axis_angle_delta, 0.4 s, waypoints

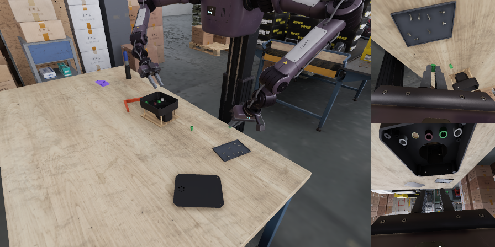R 429 -97 954, -2 78 -62, -100 -5 -4, 28. L 316 325 883, 0 -55 -84, 90 -37 23, 7. Base. Camera 958 787 1394, -52 -65 -55, -78 63 1

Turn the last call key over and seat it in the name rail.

right position: -2.2 3.8 3.7; rotation: 0.99 0.10 -0.06 31.5
left position: 2.6 -9.2 3.4; rotation: -0.99 0.08 0.09 17.8; gripper: 0.0
